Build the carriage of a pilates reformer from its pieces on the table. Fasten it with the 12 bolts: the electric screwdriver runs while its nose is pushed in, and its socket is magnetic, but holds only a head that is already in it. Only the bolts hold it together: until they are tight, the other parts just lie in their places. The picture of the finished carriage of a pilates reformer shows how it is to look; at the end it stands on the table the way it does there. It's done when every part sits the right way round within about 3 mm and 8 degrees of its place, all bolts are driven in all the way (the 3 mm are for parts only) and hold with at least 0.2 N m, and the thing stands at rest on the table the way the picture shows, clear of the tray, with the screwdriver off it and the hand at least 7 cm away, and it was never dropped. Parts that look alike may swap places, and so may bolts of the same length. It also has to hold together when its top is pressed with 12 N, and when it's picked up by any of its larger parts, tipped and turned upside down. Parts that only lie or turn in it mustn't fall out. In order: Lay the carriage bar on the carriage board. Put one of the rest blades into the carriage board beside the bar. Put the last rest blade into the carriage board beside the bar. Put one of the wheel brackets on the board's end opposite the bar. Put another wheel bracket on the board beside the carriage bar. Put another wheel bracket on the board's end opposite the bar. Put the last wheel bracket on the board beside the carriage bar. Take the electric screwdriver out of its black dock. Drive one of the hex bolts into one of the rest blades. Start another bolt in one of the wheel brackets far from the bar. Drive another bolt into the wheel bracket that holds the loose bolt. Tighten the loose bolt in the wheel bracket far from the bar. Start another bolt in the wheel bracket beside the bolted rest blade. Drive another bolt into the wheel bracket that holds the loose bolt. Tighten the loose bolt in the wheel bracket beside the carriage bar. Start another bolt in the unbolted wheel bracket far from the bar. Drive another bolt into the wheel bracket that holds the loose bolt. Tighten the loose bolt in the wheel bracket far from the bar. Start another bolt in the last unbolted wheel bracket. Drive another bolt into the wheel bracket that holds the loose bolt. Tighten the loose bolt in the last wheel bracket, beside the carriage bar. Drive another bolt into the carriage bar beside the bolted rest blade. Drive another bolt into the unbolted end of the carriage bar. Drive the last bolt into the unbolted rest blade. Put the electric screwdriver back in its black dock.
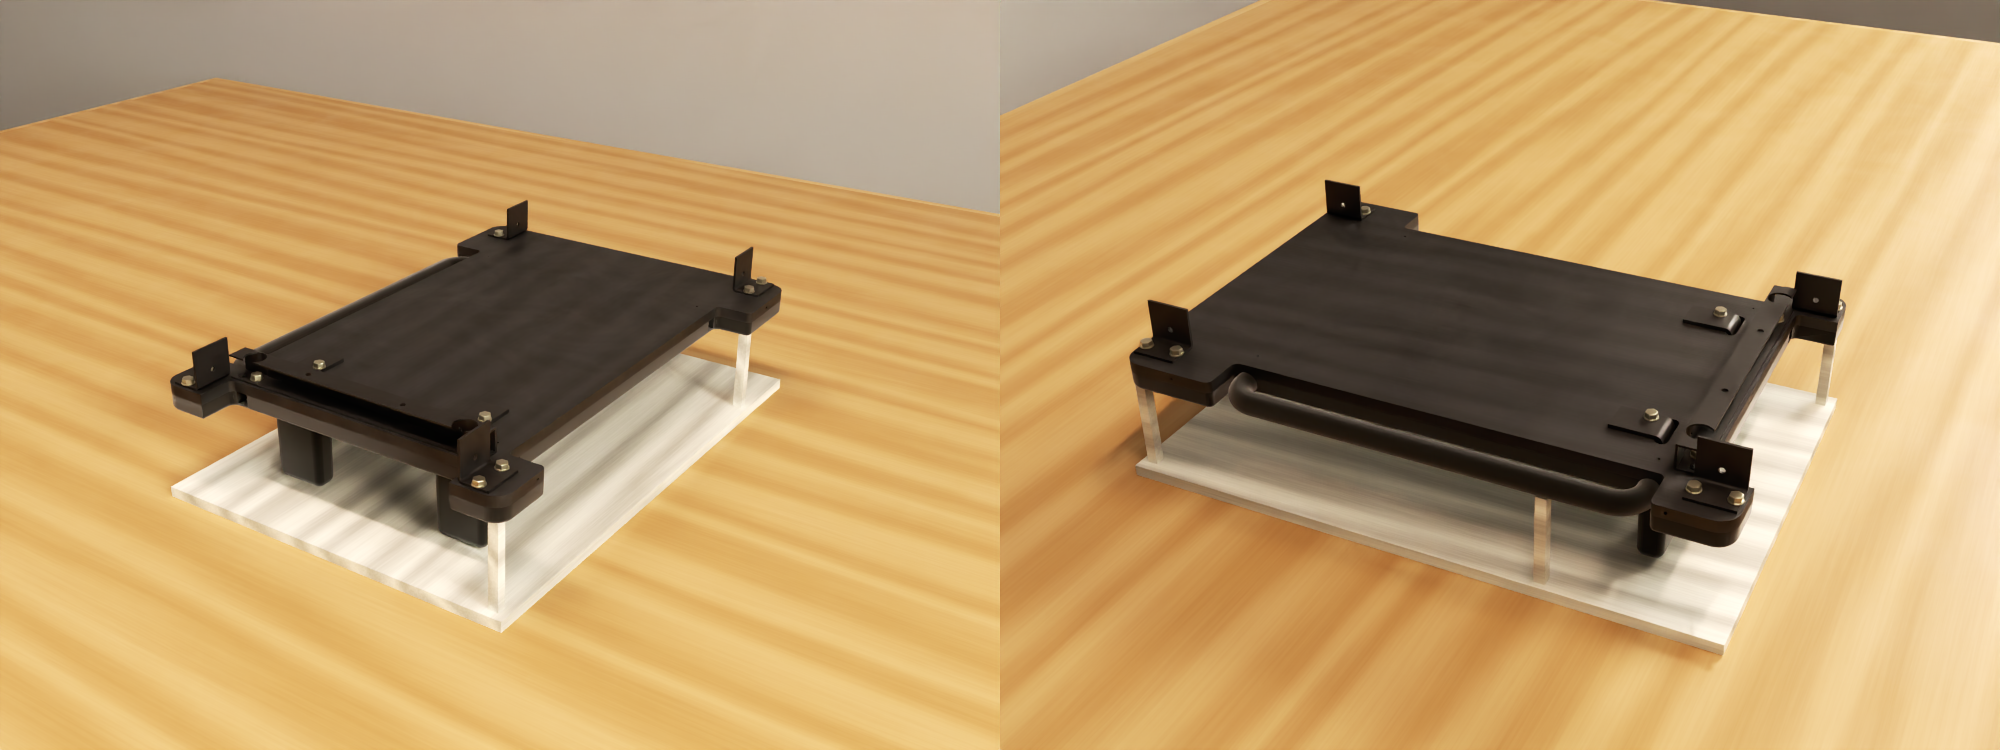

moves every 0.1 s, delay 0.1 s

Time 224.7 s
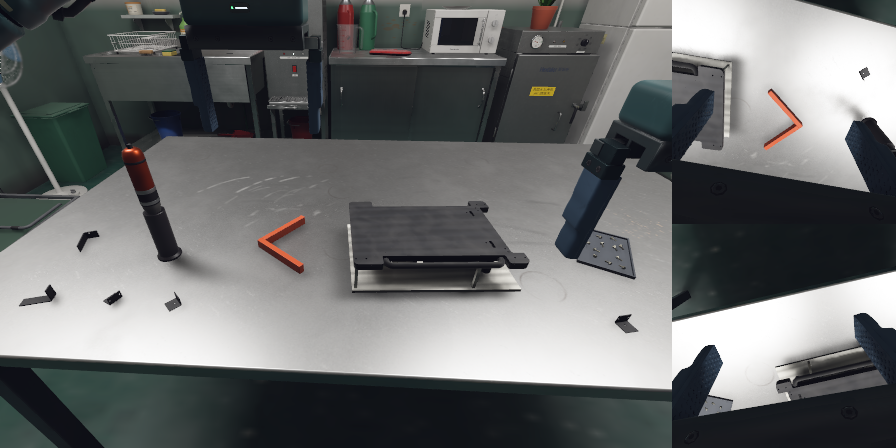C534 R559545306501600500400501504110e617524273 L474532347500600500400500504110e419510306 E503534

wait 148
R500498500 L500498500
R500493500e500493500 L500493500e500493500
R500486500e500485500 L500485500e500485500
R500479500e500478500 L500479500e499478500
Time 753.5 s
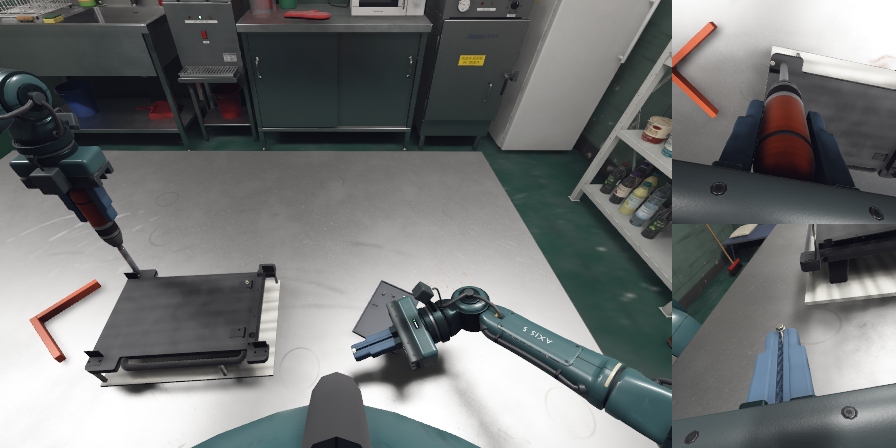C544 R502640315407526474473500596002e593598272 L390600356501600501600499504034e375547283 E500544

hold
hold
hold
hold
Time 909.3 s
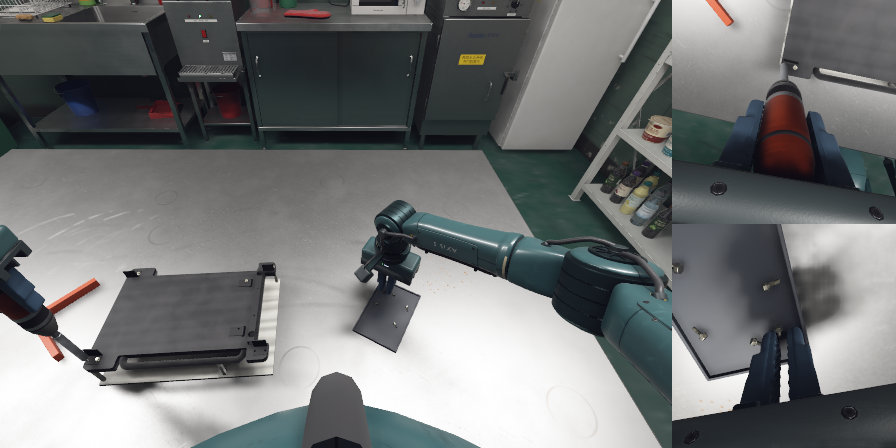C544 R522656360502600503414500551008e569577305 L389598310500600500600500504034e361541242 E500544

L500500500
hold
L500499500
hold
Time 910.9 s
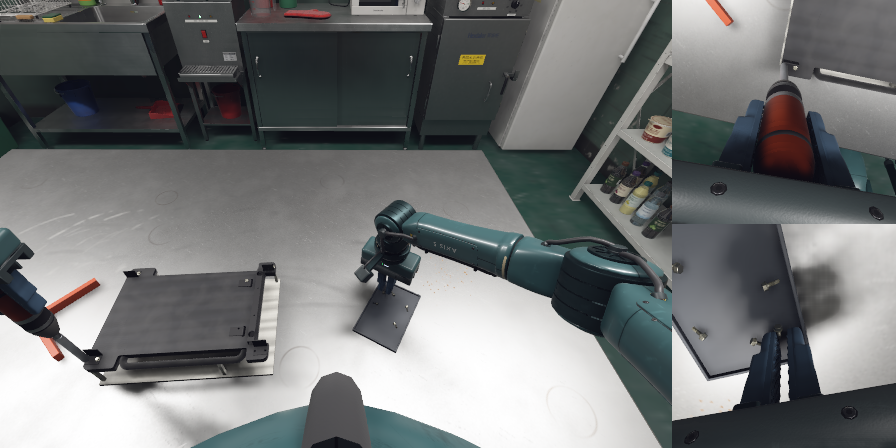C544 R522656360502600503414500551008e569577305 L389599310500600500600500504034e361541242 E500544

hold
hold
hold
L500500500
hold
L500501500
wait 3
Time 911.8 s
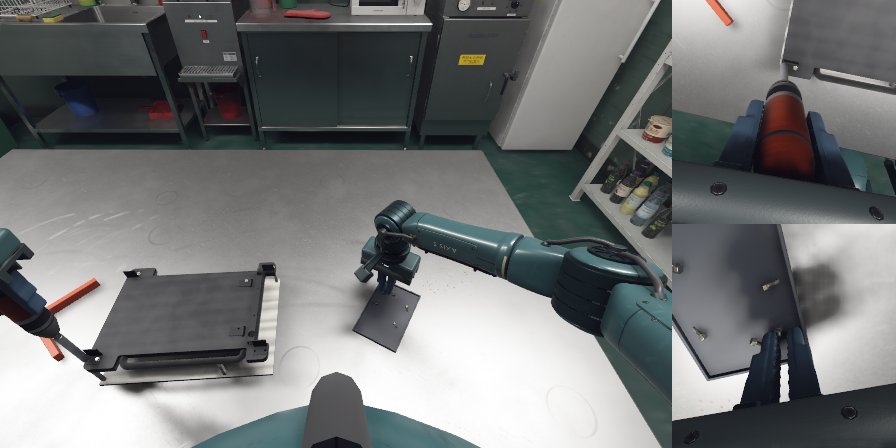C544 R522656360502600503414500551008e569577305 L389599310500600500600500504034e360541242 E500544

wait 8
R500502500500500500497
hold
L500502500
R500502499500500500497 L500503500
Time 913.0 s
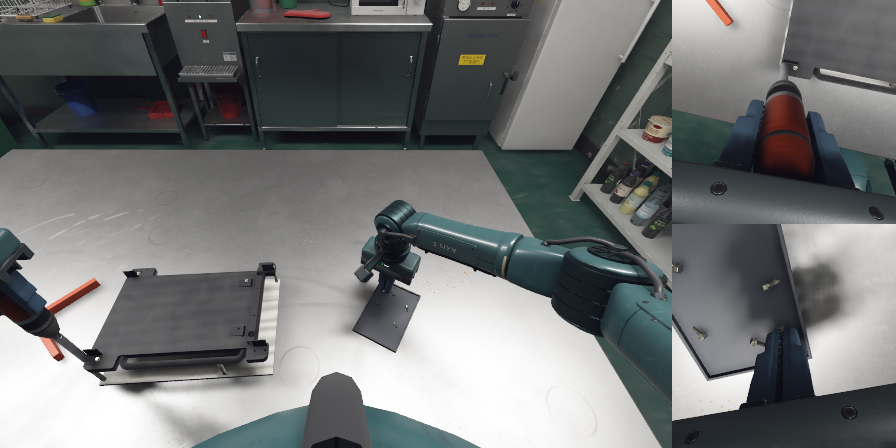C544 R522656360502600503414500551002e569577305 L389599310500600500600500504034e360541242 E500544

L500504500
L500504500
L500505500
R500496500
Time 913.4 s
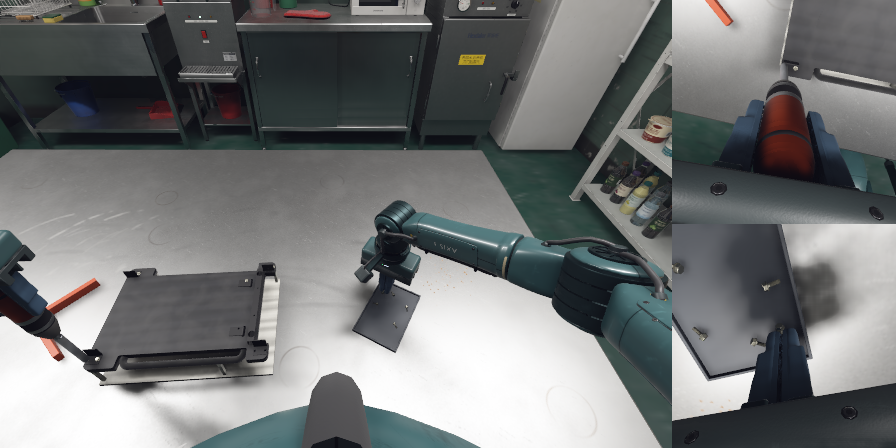C544 R522656360502600503414500551001e569577305 L389600310500600500600500504034e360541242 E500544

R500487499
R498480494496501504507
R494479486491502510500 L500504499
R487484472482503519500
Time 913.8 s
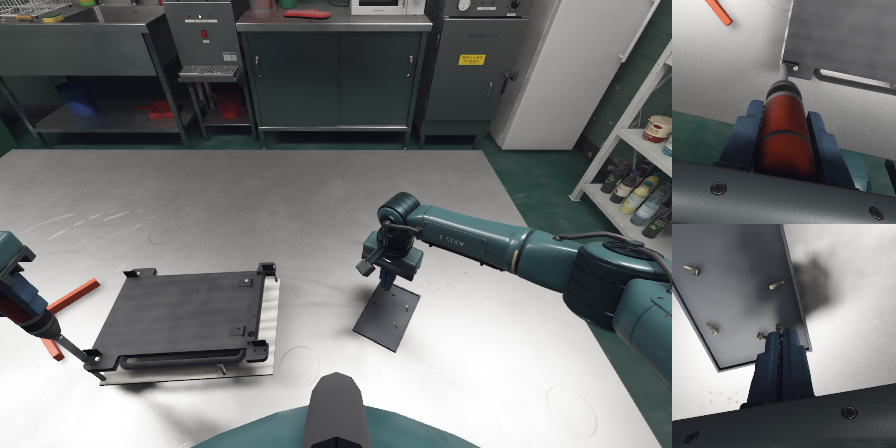C544 R521651357498600499415499552002e572575305 L389600310500600500600500504034e360541242 E500544

R481490457474506528500
R478492451471510533500
R477491451471514535500
R477490453472519534500
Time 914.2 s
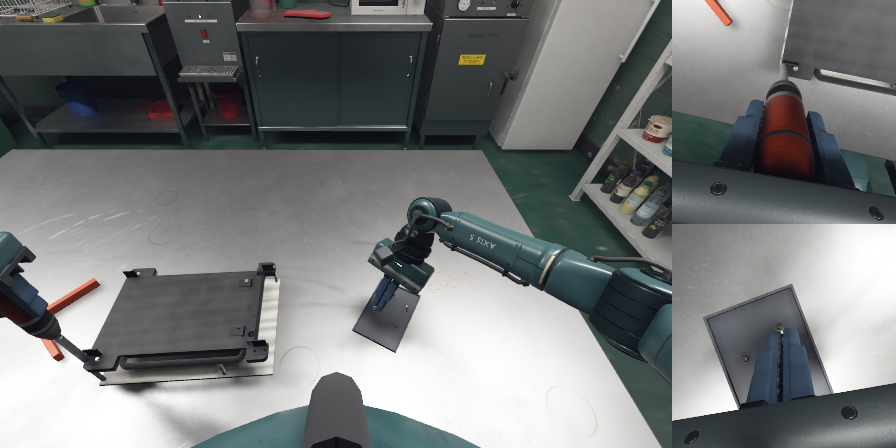C544 R512645337450579464428485567002e581583297 L389600310500600501600500504034e360541241 E500544

R478489455472523532500 L500504500
R481489460475524527500
R484491467478523521500
R488493474483519515500
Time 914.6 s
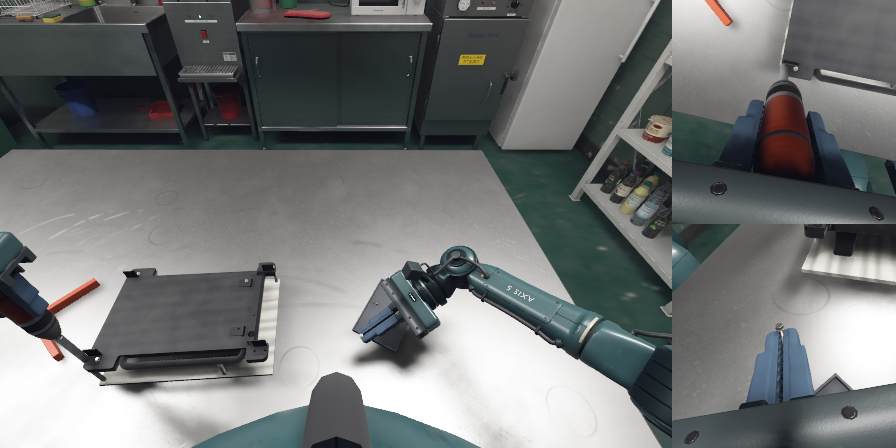C544 R504640320414537466461492592002e591595278 L389600310500600500600500504034e360541241 E500544

R492496483488513510500
R495498492494507505500
R498500497498503502500 L500504500
hold
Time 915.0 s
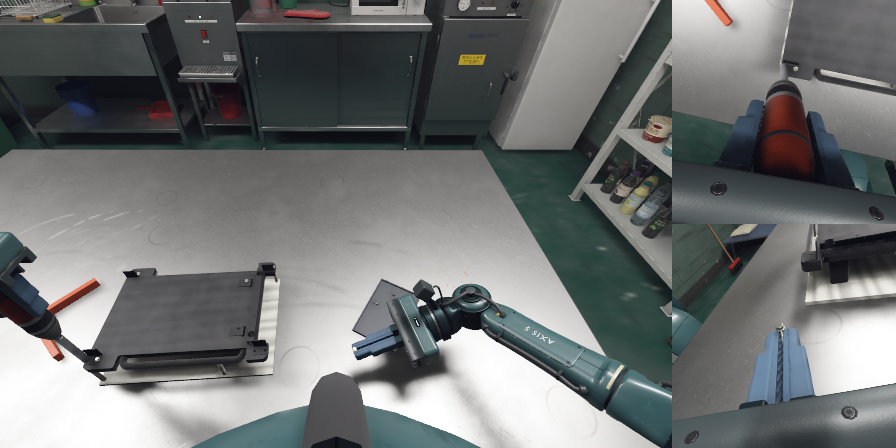C544 R502638315407525474473499596002e593598271 L389600310500600500600500504034e360541241 E500544

hold
hold
L500504500
hold
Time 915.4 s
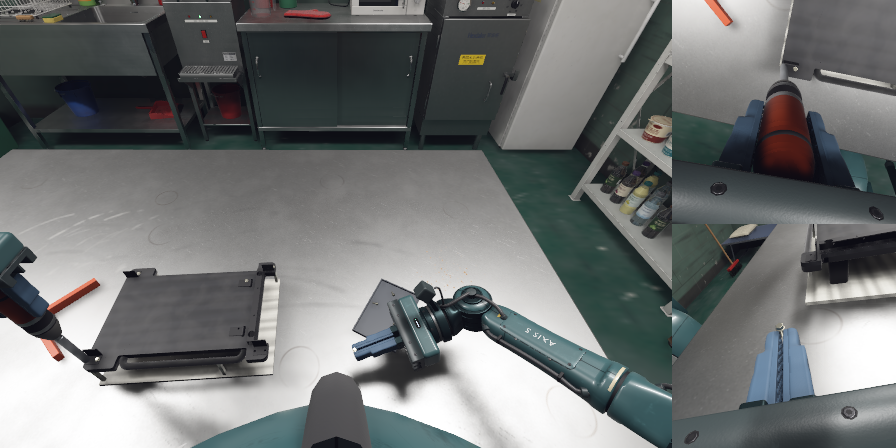C544 R502638315407525474473499596002e593598270 L389600310500600500600500504034e360541242 E500544

L500504500
hold
L501504500
hold
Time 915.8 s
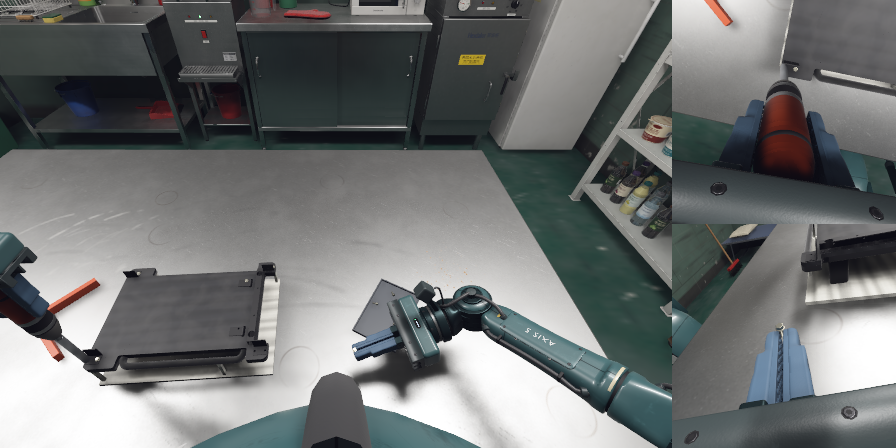C544 R502638315407525474473499596002e593598271 L389600310499600500600500504034e360541242 E500544

hold
hold
hold
hold
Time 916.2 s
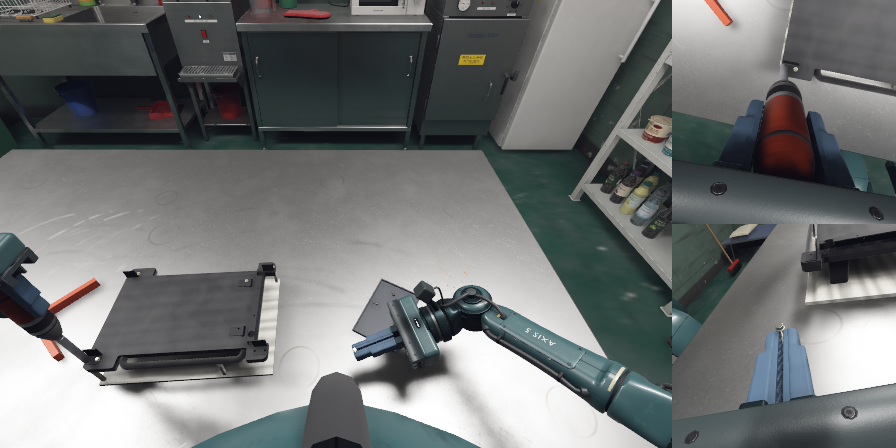C544 R502638315407525474473499596002e593598271 L389601310499600500600501504034e360541242 E500544

hold
hold
hold
hold
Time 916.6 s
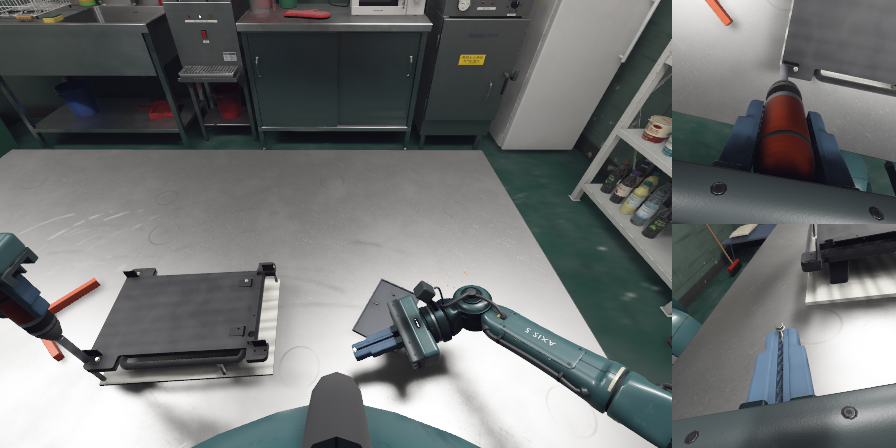C544 R502638315407525474473499596002e593598271 L389601310499600500600501504034e360541242 E500544

hold
hold
hold
L500501501
L500497501
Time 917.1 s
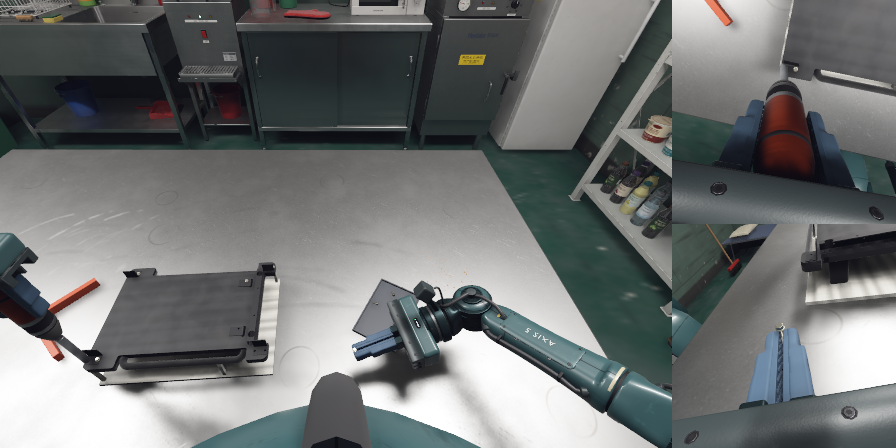C544 R502638315407525474473499596002e593598271 L389601310499600500600501504034e360541242 E500544

hold
hold
hold
L500500501
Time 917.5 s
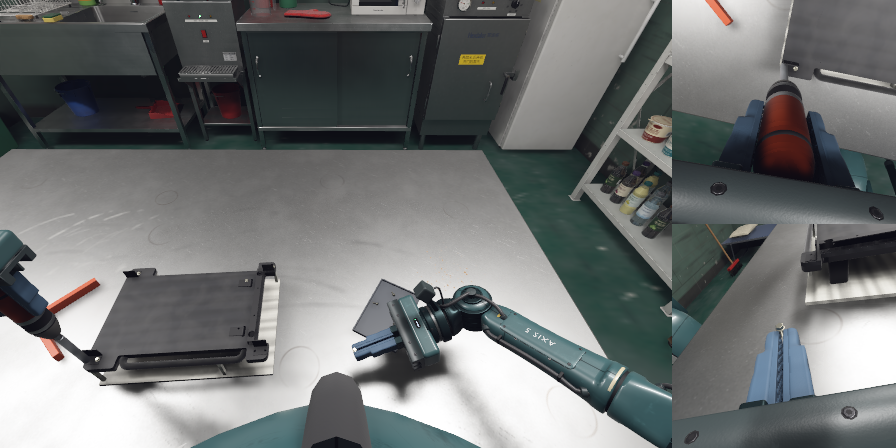C544 R502638315407525474473499596002e593598270 L389600310500600500600500504034e361541242 E500544

hold
hold
hold
hold
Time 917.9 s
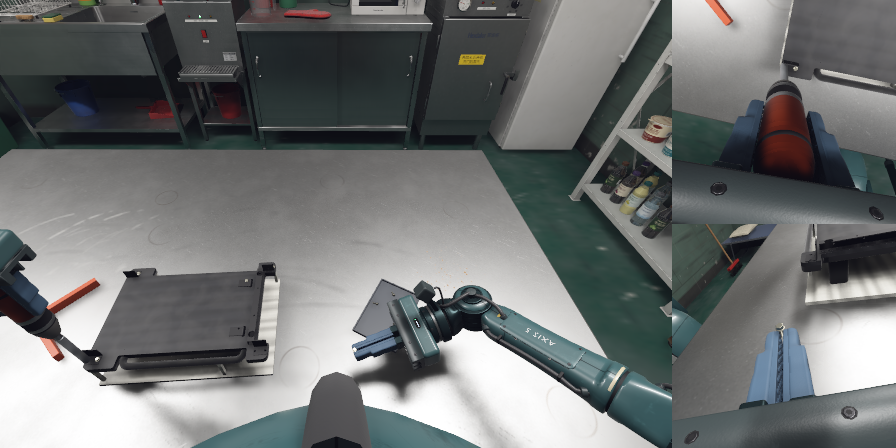C544 R502638315407525474473499596002e593598270 L389600310500600500600500504034e361541242 E500544

L500500500501499500500
L500499501501497500500
L500499501500496499500
L500498501
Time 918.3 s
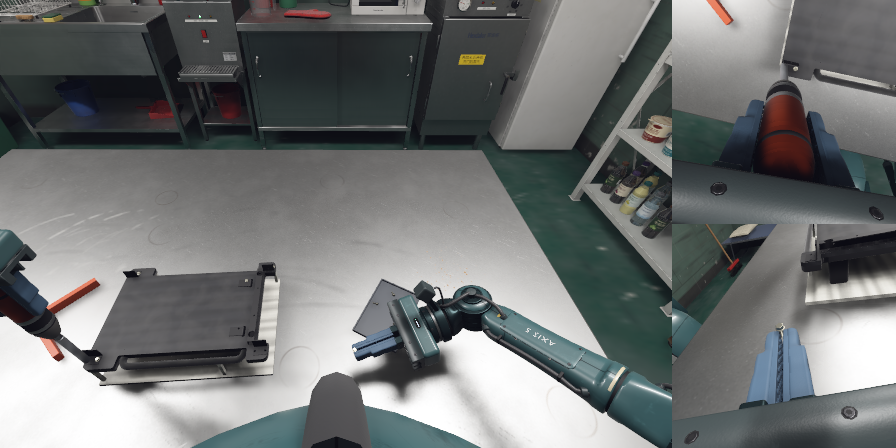C544 R502638315407526474473499596002e593598270 L389600310500600500600500507034e361541242 E500544

L501498500501500500500
L501497500
L500496500
L500495500
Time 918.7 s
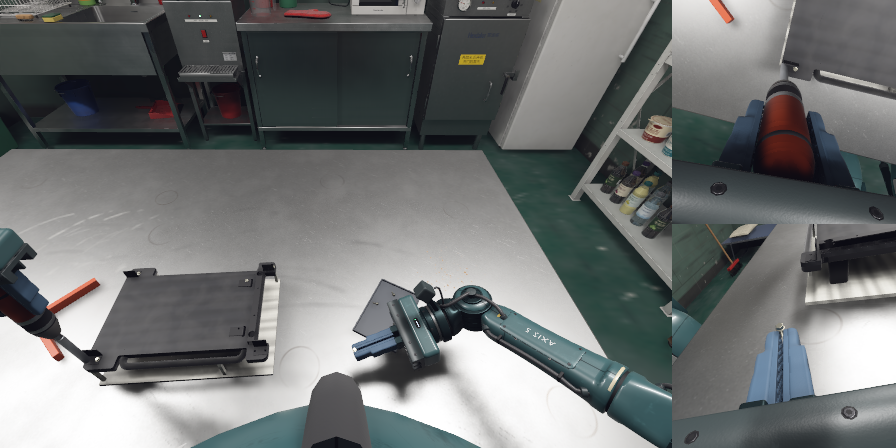C544 R502638315407526474473499596002e593598270 L389600310500600500600500508034e361541242 E500544

L500495500
R500500500 L500497500
L504496500500502500500
L509495500500504500500
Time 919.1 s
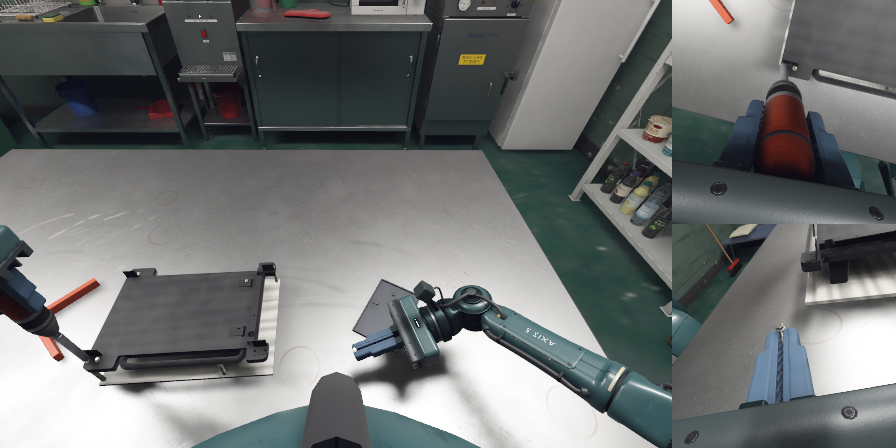C544 R502638315407526474473499596002e593598270 L389598310500600500600500508034e361541242 E500544

L512496500
L510500500
L506503500
L502504500
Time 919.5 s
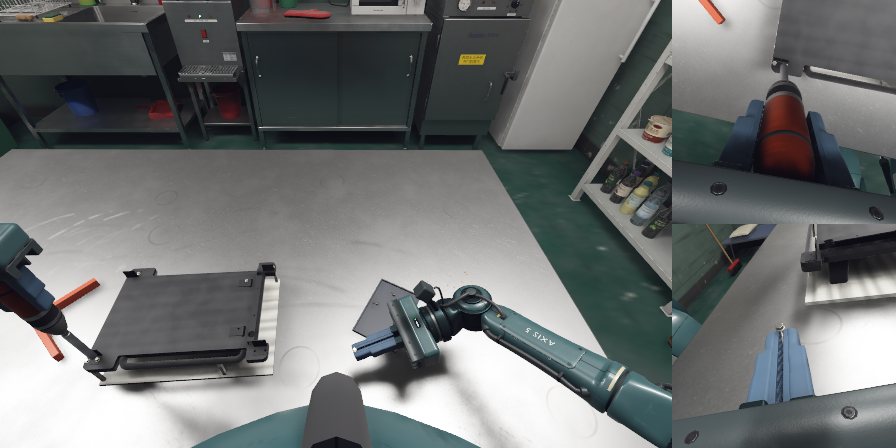C544 R502638315407525474473499596002e593598270 L393598310500600500600500504034e361541243 E500544

hold
L500500500
hold
hold
